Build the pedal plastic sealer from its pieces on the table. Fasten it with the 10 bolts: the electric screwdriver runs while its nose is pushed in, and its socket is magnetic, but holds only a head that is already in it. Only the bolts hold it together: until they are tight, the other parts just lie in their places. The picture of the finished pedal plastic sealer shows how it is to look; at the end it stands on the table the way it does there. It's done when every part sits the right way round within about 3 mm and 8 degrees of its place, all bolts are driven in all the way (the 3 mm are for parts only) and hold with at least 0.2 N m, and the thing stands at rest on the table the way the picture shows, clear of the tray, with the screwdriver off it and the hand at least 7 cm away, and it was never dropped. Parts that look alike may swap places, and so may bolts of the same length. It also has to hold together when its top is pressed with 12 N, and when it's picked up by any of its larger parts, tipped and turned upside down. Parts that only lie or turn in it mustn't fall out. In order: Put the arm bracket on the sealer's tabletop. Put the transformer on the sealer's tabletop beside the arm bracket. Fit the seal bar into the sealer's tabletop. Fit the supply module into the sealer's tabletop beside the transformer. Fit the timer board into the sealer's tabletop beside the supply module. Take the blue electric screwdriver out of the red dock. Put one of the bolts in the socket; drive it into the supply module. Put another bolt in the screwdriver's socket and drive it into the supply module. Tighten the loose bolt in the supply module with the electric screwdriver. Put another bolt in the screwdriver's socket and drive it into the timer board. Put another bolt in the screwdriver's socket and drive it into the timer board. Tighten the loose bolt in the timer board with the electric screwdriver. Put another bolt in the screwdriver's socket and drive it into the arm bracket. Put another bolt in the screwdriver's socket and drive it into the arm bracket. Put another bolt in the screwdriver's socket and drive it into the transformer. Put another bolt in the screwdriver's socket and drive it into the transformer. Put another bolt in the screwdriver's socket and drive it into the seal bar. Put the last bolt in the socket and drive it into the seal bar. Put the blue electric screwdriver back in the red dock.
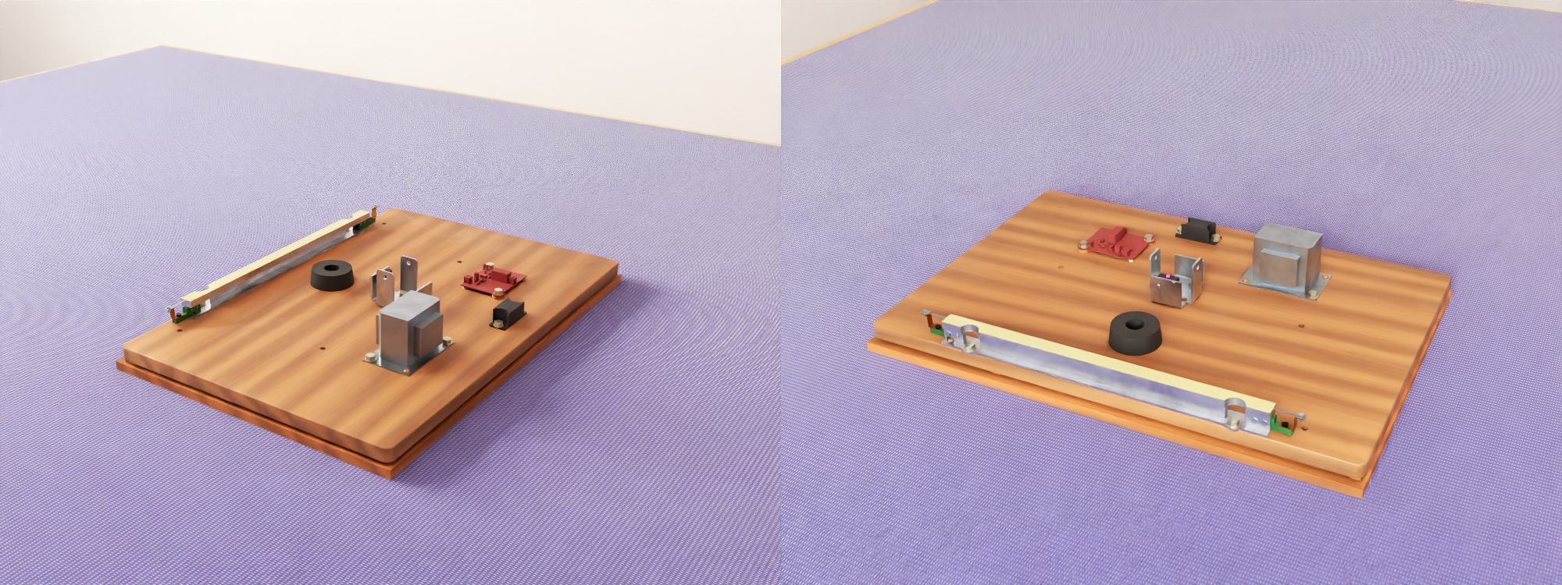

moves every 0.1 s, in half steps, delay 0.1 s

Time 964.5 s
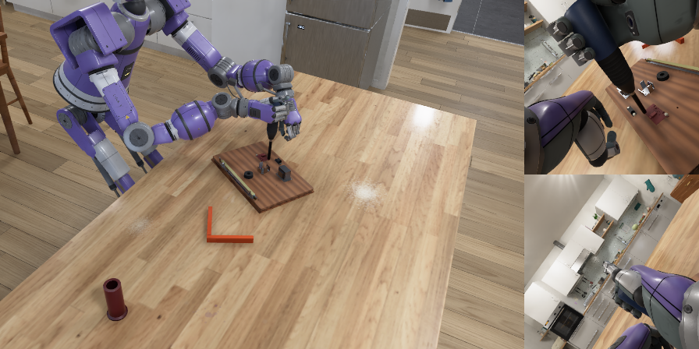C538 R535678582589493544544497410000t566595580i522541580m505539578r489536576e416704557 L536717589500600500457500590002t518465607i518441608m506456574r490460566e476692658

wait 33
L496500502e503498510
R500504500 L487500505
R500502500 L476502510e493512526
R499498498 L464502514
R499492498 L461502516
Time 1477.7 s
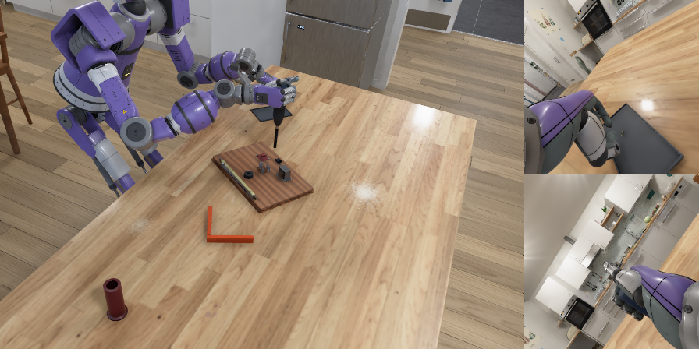C538 R537656571583492555555495417000t566595580i522537577m505535575r489533573e420690540 L526725666506600503402507479002t517466606i518441608m507457574r490460566e440712693

hold
hold
hold
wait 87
L500500500501504502500
L500500500499510503500
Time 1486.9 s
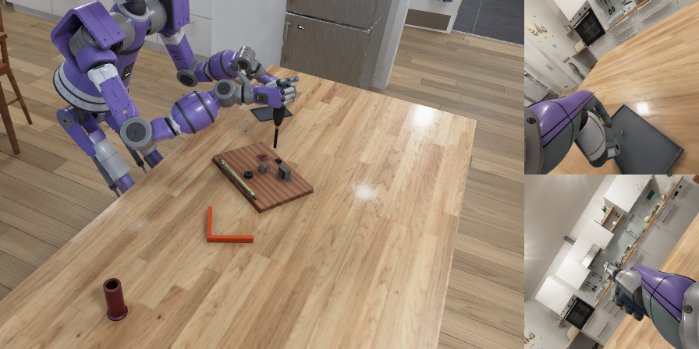C538 R537656571583492555555495417000t566595580i522537577m505535575r489533573e420690540 L526725666507600502402507483002t517466606i518441608m507457574r490460566e440712694

L503498501499520503500
L505498502499530503500
L506498504502540504500
L507500501500550504500
L509500500500556504500
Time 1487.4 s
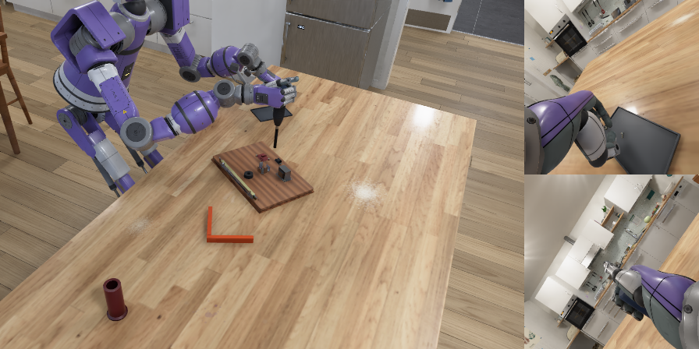C538 R537656571583492555555495417000t566595580i522537577m505535575r489533573e420690540 L527725666504600501401504513002t517466606i518441608m507457574r490460566e442708702

L510500502500558504500
L510500502500560504500
L509500500497558504500
L509500500496558502500
L509500500496560497500
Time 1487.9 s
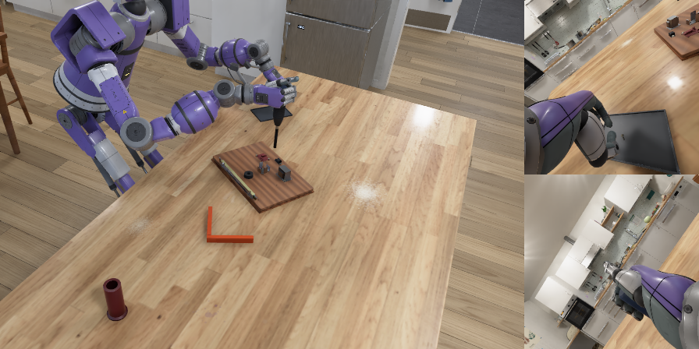C538 R537656571583492555555495417000t566595580i522537577m505535575r489533573e420690540 L529725666501600500421501561002t517466606i518441608m507457574r490460566e448699713

L507498501495558496500
L507498501494558496500
L507500501495554498500
L507500501496548497500
L505500502496536497500
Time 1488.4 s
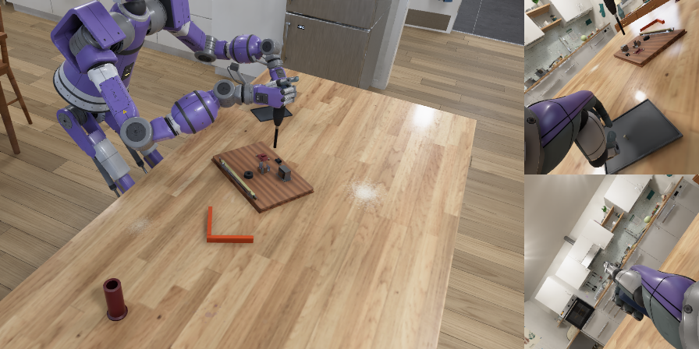C538 R537656571583492555555495417000t566595580i522537577m505535575r489533573e420690540 L532725666502600495459505591002t517466606i518441608m507457574r490460566e456693716

L504500503497526499500
L501500502499516498500
hold
hold
hold
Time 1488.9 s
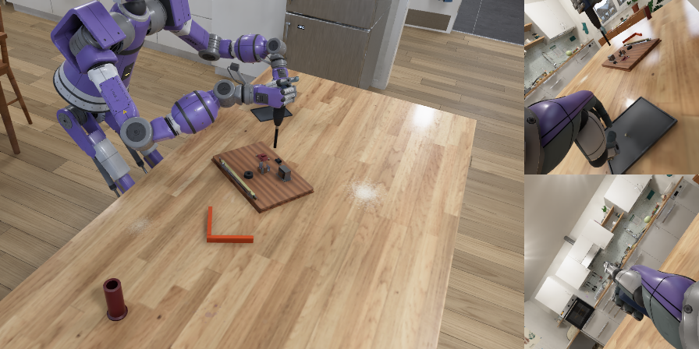C538 R537656571583492555555495417000t566595580i522537577m505535575r489533573e420690540 L532725666503600494471507595002t517466606i518441608m507457574r490460566e458692715

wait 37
L500500500500506500500
L497504499500514500500
L497506499500522500500
L496508497501530502500
L496508497500536500500
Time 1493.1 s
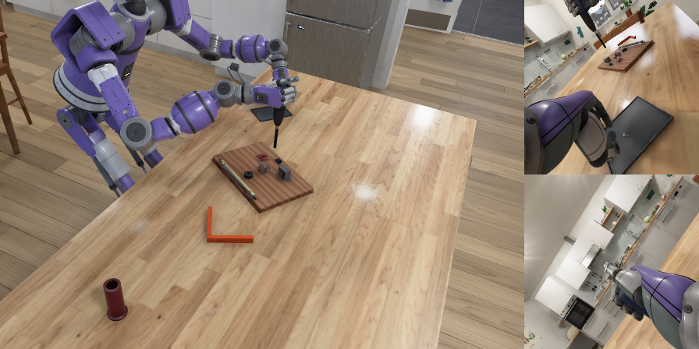C538 R537656571583492555555495417000t566595580i522537577m505535575r489533573e420690540 L532726666502600494482507598002t517466606i518441608m507457574r490460566e462690713

L495508498498536501500
L495508498500536500500
L496508497500536500500
L496508497500536500500
L495510498501536502500
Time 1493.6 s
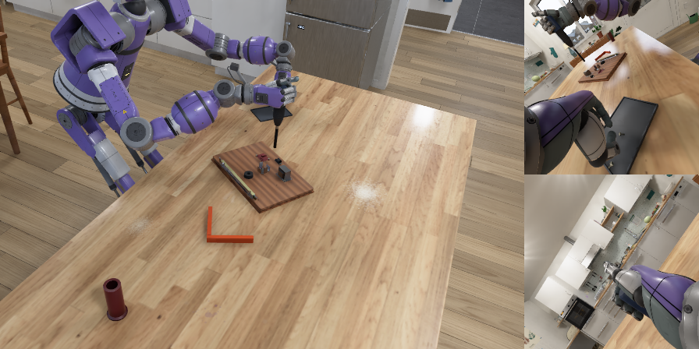C538 R537656571583492555555495417000t566595580i522537577m505535575r489533573e420690540 L530728665499600493515507599002t517466606i518441608m507457574r490460566e469688709

L495510498501536502500
L495508498500536500500
L496512497500534500500
L496518497500530500500
L497522499502520499500
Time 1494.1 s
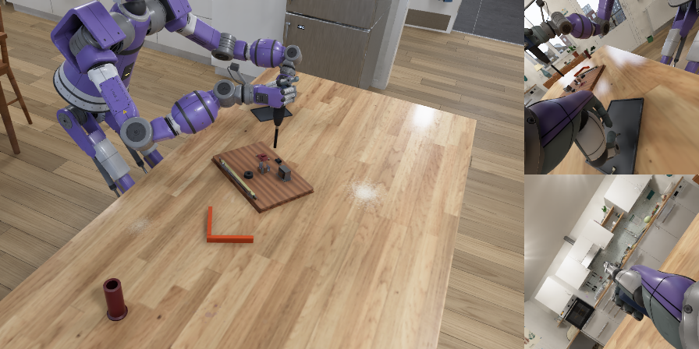C538 R537656571583492555555495417000t566595580i522537577m505535575r489533573e420690540 L529731665497600493545507589002t517466606i518441608m507457574r490460566e475685702

L498524501502510499500
L498520501
L498512501
L498506501
L500502500
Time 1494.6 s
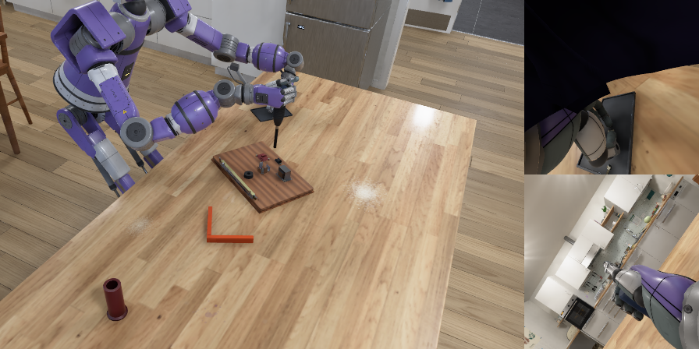C538 R537656571583492555555495417000t566595580i522537577m505535575r489533573e420690540 L529736665497600494551507586002t517466606i518441608m507457574r490460566e476685701

hold
hold
Lt500500501
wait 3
Lt500496500i501504500
hold
Li501505500
Lt500498500i500505500
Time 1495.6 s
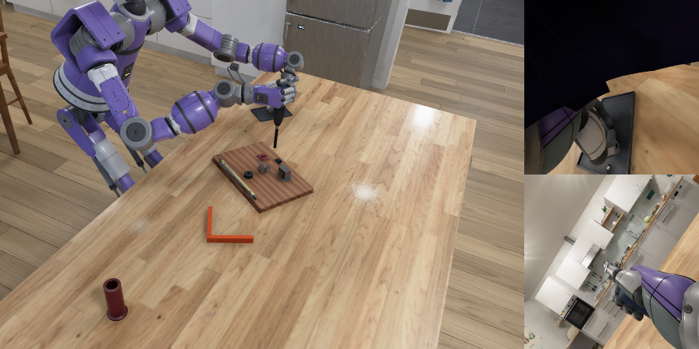C538 R537656571583492555555495417000t566595580i522537577m505535575r489533573e420690540 L529736665497600494551506586000t518462606i519444608m507457574r490460566e476685701

Li500505500
L500502500t500497500
L500504500t500496500
Lt500499499i500502499
Lt500497497i501504497m500500497r500500497
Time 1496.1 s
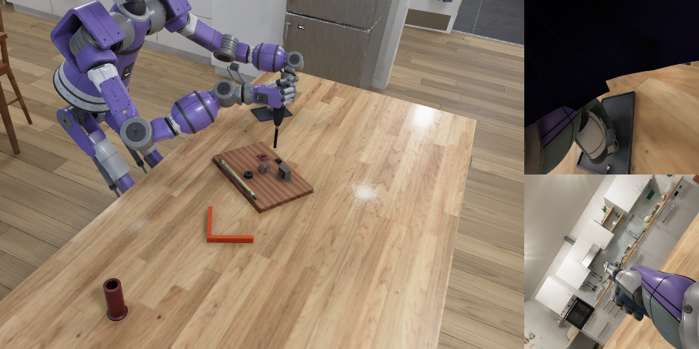C538 R537656571583492555555495417000t566595580i522537577m505535575r489533573e420690540 L529736665497600494551507586000t518460607i519448608m507457574r490460566e476685701

Lt500498498
Li501504498m500500497r500500497
Lt501497498m500500497r500500497
Lm500500497r500500497
Lm500500497r500500497
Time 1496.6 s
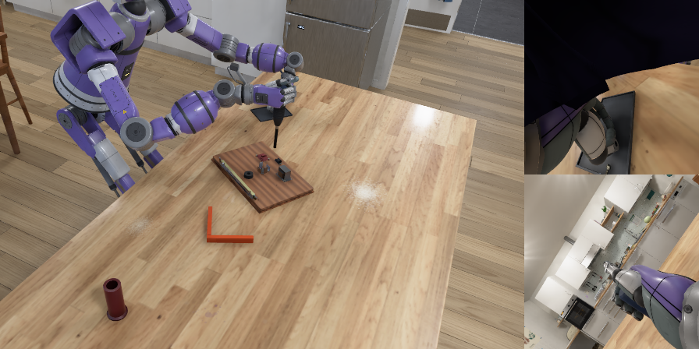C538 R537656571583492555555495417000t566595580i522537577m505535575r489533573e420690540 L529736665497600494551507586000t518461606i520448607m507457570r490460562e476685700

Lm500500497r500500497
Lm500500497
Lm500500497r500499498
Lm500500497r500499498e499506489
Lm500499498
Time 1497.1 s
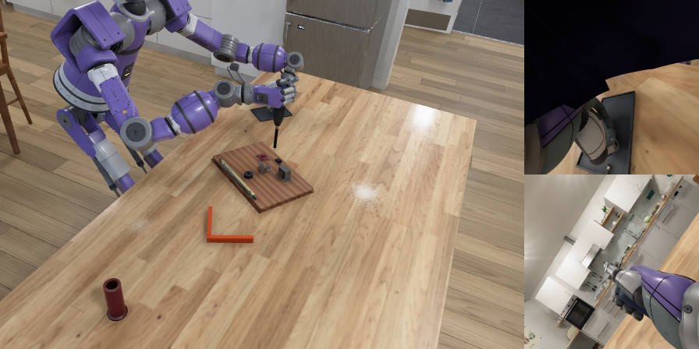C538 R537656571583492555555495417000t566595580i522537577m505535575r489533573e420690540 L529736665497600494551507586000t518461606i520448607m507456565r490459558e476686700

L498504501r500499499
Lm500499499
Lr499499499
Lr499499499
hold
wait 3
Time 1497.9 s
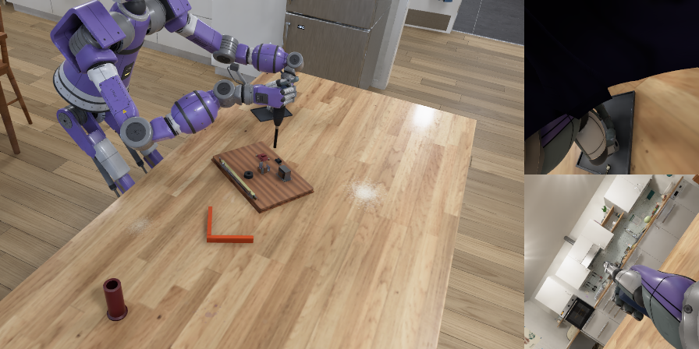C538 R537656571583492555555495417000t566595580i522537577m505535575r489533573e420690540 L529736665497600494551507586000t518461605i520448607m507455563r489457555e476686699

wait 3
R501496506 L500500500
R501494515 L500496500
R500490531498498501500 L500486500
R500488545498496501500e517496511 L503474496496502497500t500496498
R504484561498494501500 L504464491495504494500
R507482571501492502500e531494525 L507460487493508490500e500492513
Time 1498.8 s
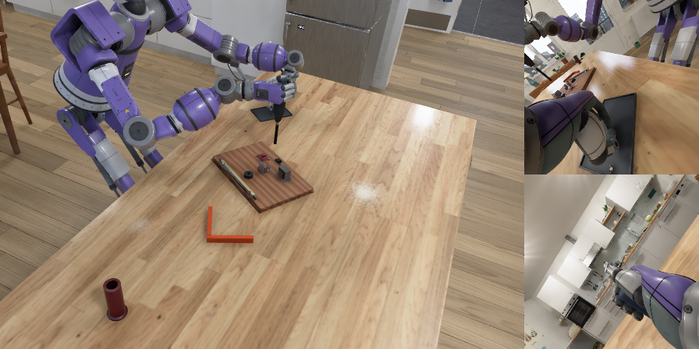C538 R538654578582492557557494418000t566595580i522537577m505535575r489533573e424690543 L529733664498600493552507585000t518461606i520449607m507455563r489457555e476685700

R506480578501492502500 L509456487491510487500e502484521
R504478579498492501500 L509452487489512483500
R504480579498492501500e531490534 L510450484487512480500
R505482576498494501500 L509452482486512478500
R504486579499494503500e529492539 L510452479486514478500
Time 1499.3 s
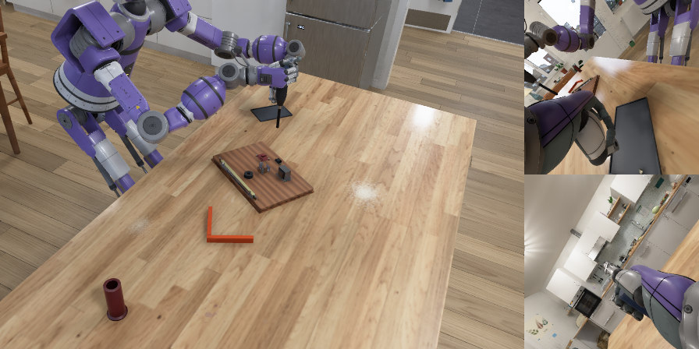C538 R539650598578492562562495422000t566595580i522537577m505535575r489533573e432689552 L532721660511598484560506579000t518461606i520449607m507455563r489457555e476683704

R503492581499492503500 L507452478487514480500
R504494579498492501500e524494542 L505452479487514480500
R506498578498492501500e523494545 L503450480487514480500t501496498
R506498578500492500500e523490540 L502450481487514480500
R504498579500492500500e527480531 L500452482489516479500
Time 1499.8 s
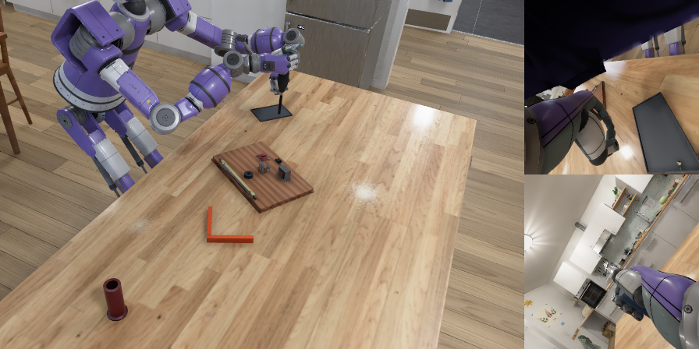C538 R541648619573492567567495426000t566595580i522537577m505535575r489533573e438688564 L534708654526592471571502571000t518461606i520449607m507455563r489457555e476682705

R502496571498494501500e529470517 L498452483489514479500
R501498560499494503500e526468511 L496450484489514479500e500488513
R502500544e520472508 L493450486489514479500e498480523
R503500528498498501500e515480503 L493450486489516479500
R501500515 L490452485489516479500
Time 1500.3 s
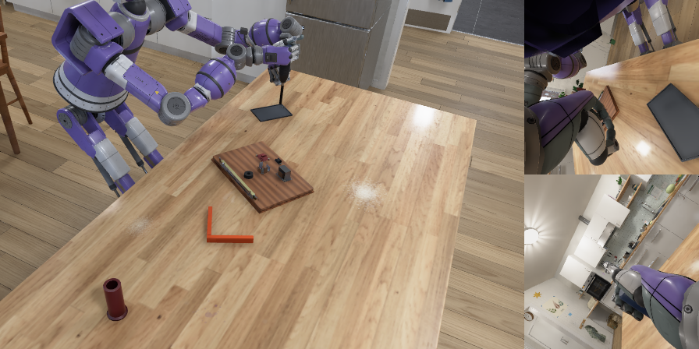C538 R541648634570492571571495429000t566595580i522537577m505535575r489533573e444682568 L534695649539582459579494561000t518461606i520449607m507455563r489457555e476679709

L490452485492514480500
R500498500e504490494 L486452487492514480500
Re505486488 L483454489492516480500
L481456489491516478500
L482458487492514480500
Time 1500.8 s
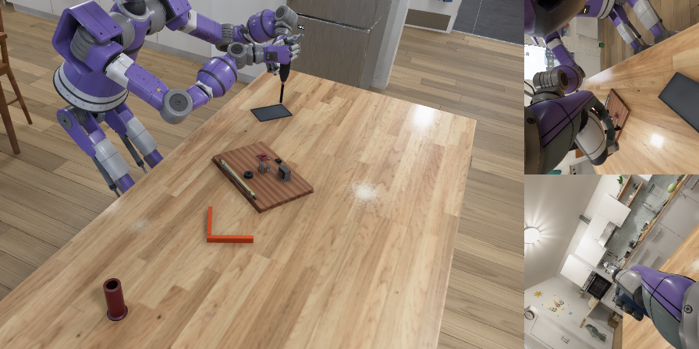C538 R542648635570492571571495430000t566595580i522537577m505535575r489533573e445680567 L531682646547570447584482551000t518461606i520449607m507455563r489457555e475678710

Re504492494 L479456486492514480500
Re504486491 L480456488494516479500
L478456489493516477500
L476458488494516479500
L471460488494516479500
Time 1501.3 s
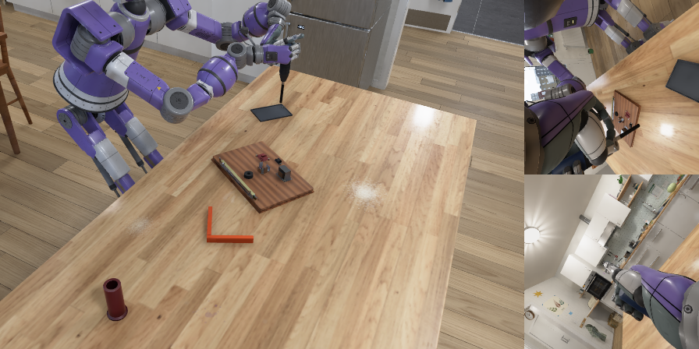C538 R542648635570492571571495430000t566595580i522537577m505535575r489533573e445679566 L526670642552557436586468541000t518461606i520449607m507455563r489457555e475677711

L471458488493516477500
L472460490494516479500
L472460490495516478500
L472466490496516479500
L472470490495514482500
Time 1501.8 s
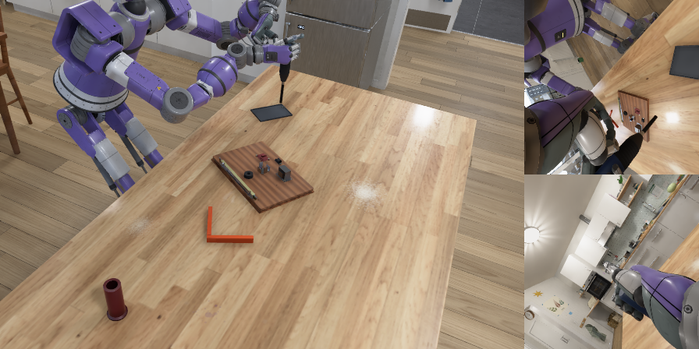C538 R542648635570492571571495430000t566595580i522537577m505535575r489533573e445679566 L518659638552543426583453531000t518461606i520449607m507455563r489457555e476676711

L478478491497510486500
L486486494497506490500
L492492497497504495500
hold
L500500500500502500500
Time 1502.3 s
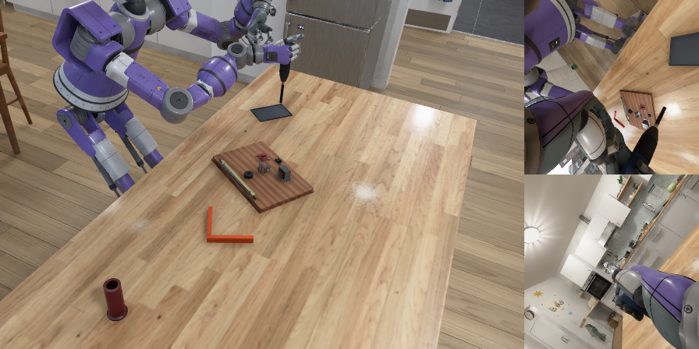C538 R542648635570492571571495430000t566595580i522537577m505535575r489533573e445679566 L514655637550536421580446527000t518461606i520449607m507455563r489457555e476676711

hold
hold
hold
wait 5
Lt501496499
hold
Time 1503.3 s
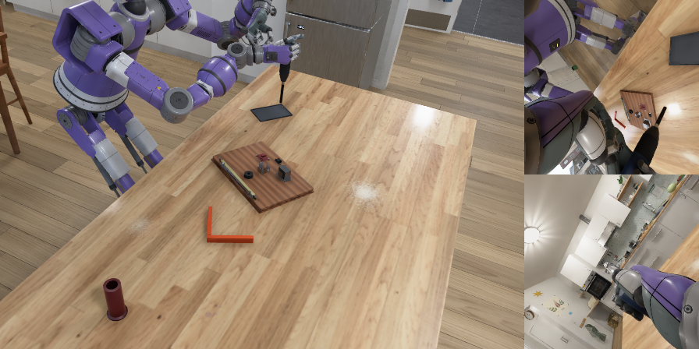C538 R542648635570492571571495430000t566595580i522537577m505535575r489533573e445679566 L514655637550536421580446526000t518461606i520448608m507455563r489457555e476676711

hold
hold
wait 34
L498506501498498501500
L496514502496498502500
L496526502493496504500
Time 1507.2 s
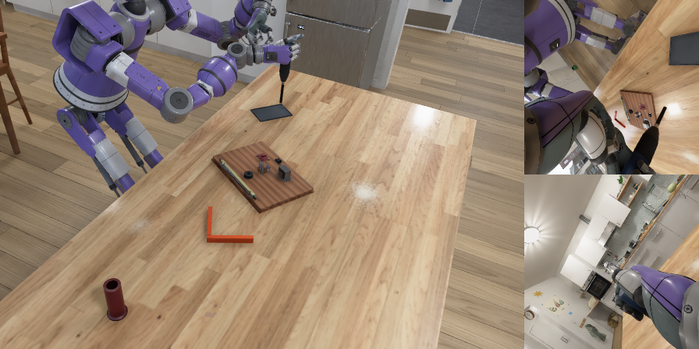C538 R542648635570492571571495430000t566595580i522537577m505535575r489533573e445679566 L514656637550536421580447527000t518461606i520448608m507455563r489457555e474677712

L498534501489496505500
L496538502487494509500
L497540504487494509500
L497542504488494506500
L496544502486494507500
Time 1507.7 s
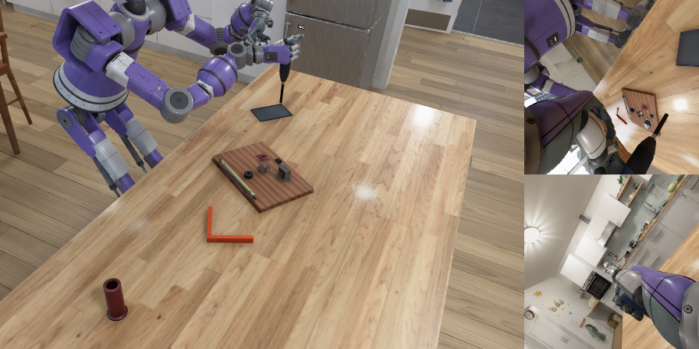C538 R542648635570492571571495430000t566595580i522537577m505535575r489533573e445679566 L513664637552531420582455535000t518461606i520448608m507455563r489457555e466687712

L497544499486494507500
L499544498486494507500
L498544496486494507500
L499542494484494508500
L500542487485494510500
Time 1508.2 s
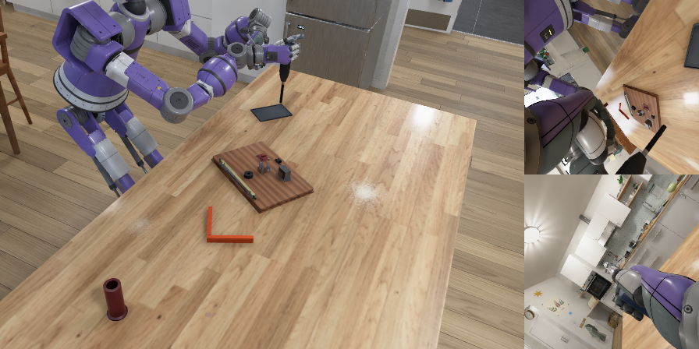C538 R542648635570492571571495430000t566595580i522537577m505535575r489533573e445679566 L513676637554524419582466545000t518461606i520448608m507455563r489457555e455698710

L502542479485494510500
L504542469484492508500
L505538461482492509500
L504534455482492509500
L506530454484494508500
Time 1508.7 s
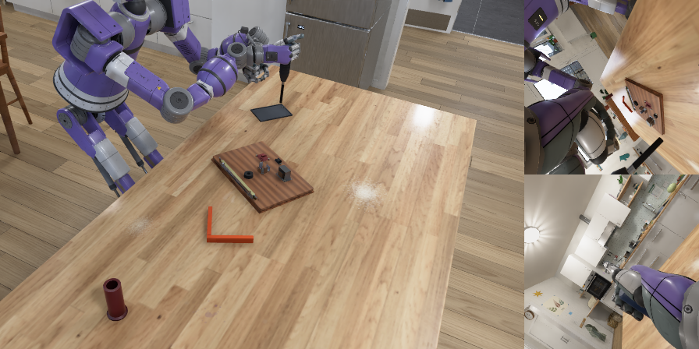C538 R542648635570492571571495430000t566595580i522537577m505535575r489533573e445679566 L514686630557517420582480554000t518461606i520448608m507455563r489457555e448706702

L507530452484494508500
L508530451486494507500
L508528449487494509500
L508524453488494508500
L509524457488494506500
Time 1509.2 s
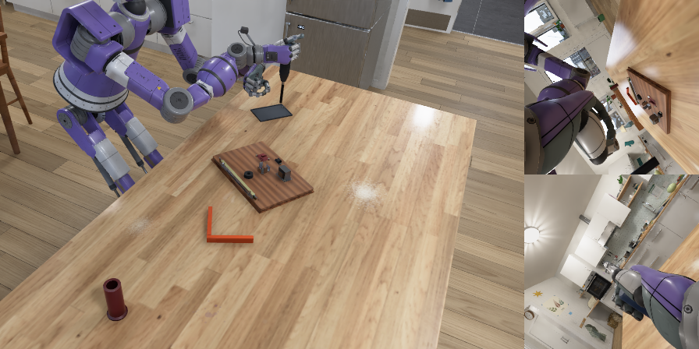C538 R542648635570492571571495430000t566595580i522537577m505535575r489533573e445679566 L516693617560510421580494560000t518461606i520448608m507455563r489457555e444711691

L513522460489496505500
L518520461493496504500
L521518462495498503500
L524514463496498502500
L526512460
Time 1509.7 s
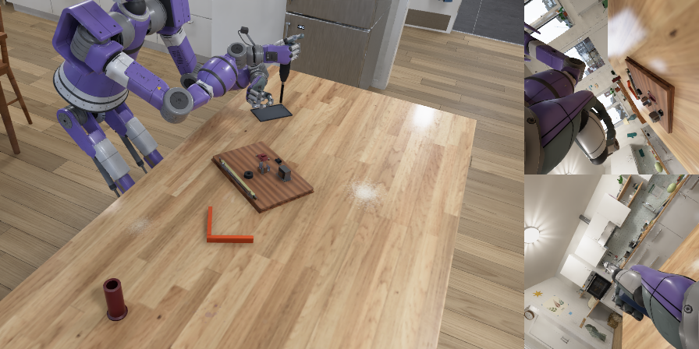C538 R542648636570492571571495430000t566595580i522537577m505535575r489533573e445679566 L521698607562507422578502563000t518461606i520448608m507455563r489457555e446712682

L527508461
L527508466
L522508473
L517506480
L508502489
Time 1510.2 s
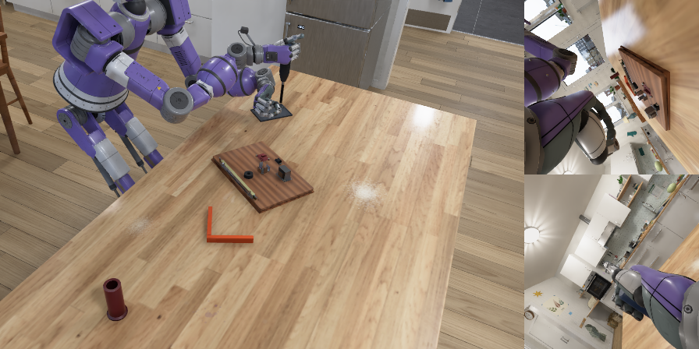C538 R542648635570492571571495430000t566595580i522537577m505535575r489533573e445679566 L527701598563507422578502563000t518461606i520448608m507455563r489457555e452711676

hold
L500500500
hold
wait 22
Li500504497
hold
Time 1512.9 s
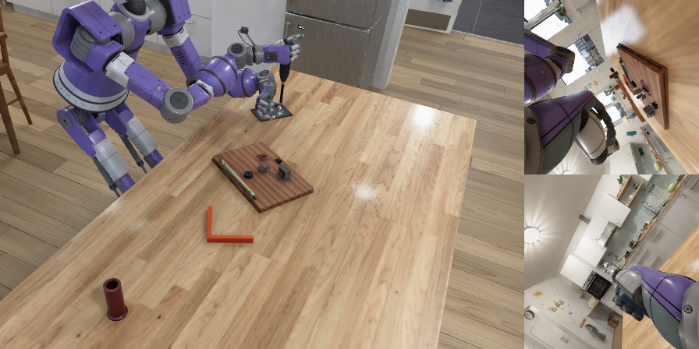C538 R542648635570492571571495430000t566595580i522537577m505535575r489533573e445679566 L528701597563507422578502563000t518461606i519448608m507455563r489457555e452711675

Li501504497
L494502505
L485508514501496502500
L475514526502494504500
R500498500 L465518538504490503500
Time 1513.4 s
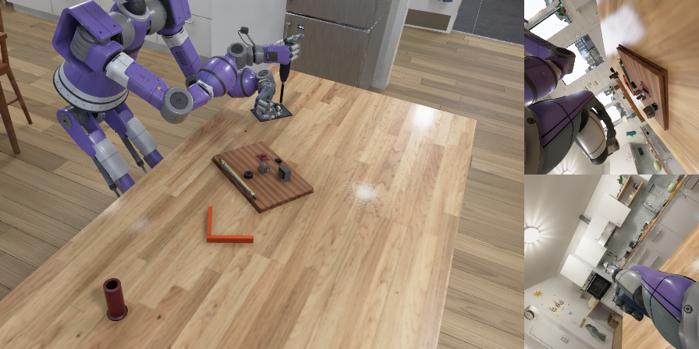C538 R542648635570492571571495430000t566595580i522537577m505535575r489533573e445679566 L526702599564508424577502564000t519461606i519448608m507455563r489457555e448712678

L466520547504490503500
L474520549505488504500
L496516549503488505500
L517510547505488504500
L534506548505486506500
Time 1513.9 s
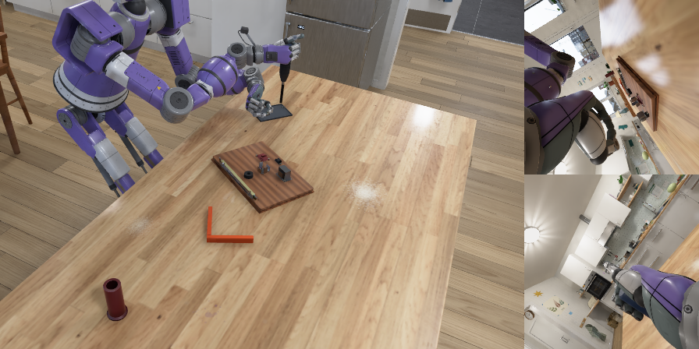C538 R542648635570492571571495430000t566595580i522537577m505535575r489533573e445679566 L521707611571513431570503572000t519461606i519448608m507455563r489457555e439714686

L544504547505486506500
L544502543505488504500
L536498535505490504500e516494505
L524494526504492503500
L511490512
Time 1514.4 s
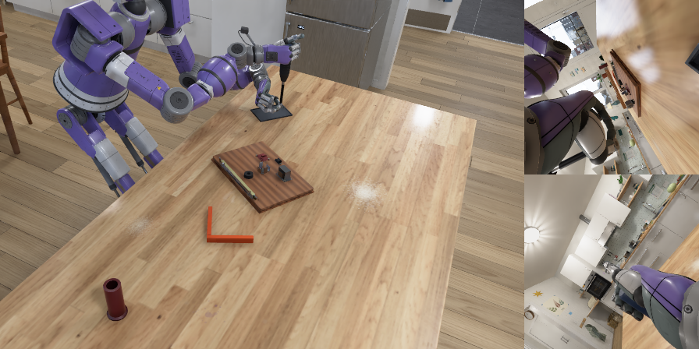C538 R542648635570492571571495430000t566595580i522537577m505535575r489533573e445679566 L532707622577519439562502579000t519461606i519448608m507455563r489457555e443712689

L505488504500498500500
L500488500
L500492500
Lt500497498
hold
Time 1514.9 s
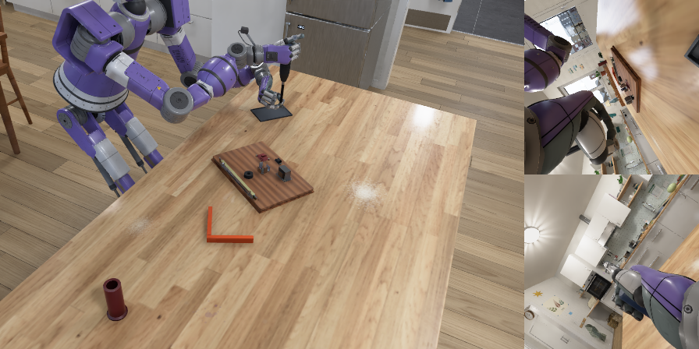C538 R542648635570492571571495430000t566595580i522537577m505535575r489533573e445679566 L533705623578519440561502580000t519461606i519448608m507455563r489457555e443712689

hold
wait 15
L500498500
L500496500
L502494499
L502494499
